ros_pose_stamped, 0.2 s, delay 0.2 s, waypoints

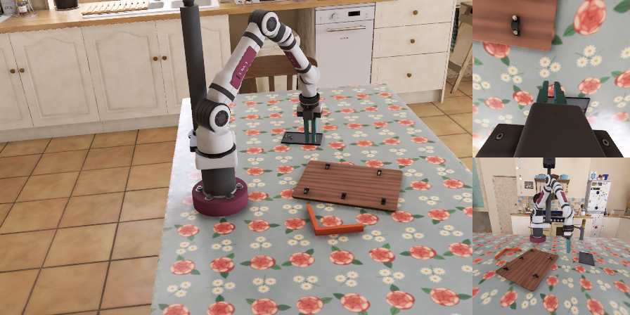R 326 269 59, 4 10 -99, -94 35 -1, 11. Camera 45 -1306 819, 1 89 -46, 100 -4 -7
pose: {position: {x: 0.3256, y: 0.2688, z: 0.0594}, orientation: {x: -0.569, y: 0.821, z: 0.028, w: 0.046}}
gripper: {position: 0.0108}

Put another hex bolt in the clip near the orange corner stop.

pose: {position: {x: 0.2963, y: 0.3594, z: 0.0557}, orientation: {x: -0.570, y: 0.820, z: 0.030, w: 0.048}}
